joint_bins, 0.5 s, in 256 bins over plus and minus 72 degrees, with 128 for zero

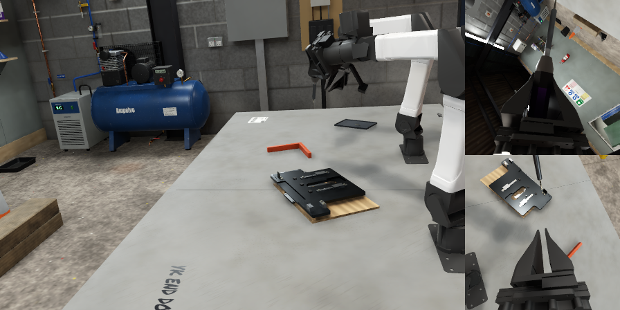R joints -24 -11 104 78 44 75, 331 -254 248, 38 62 -69, 92 -21 32, 11. L joints 52 -7 101 4 100 30, 359 -69 336, 74 -66 -14, 53 70 -48, 30. Camera 276 1222 540, 25 -91 -32, -97 -23 -10

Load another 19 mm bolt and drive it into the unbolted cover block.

169 157 104 121 151 107 37 107 117 139 149 122 108 65
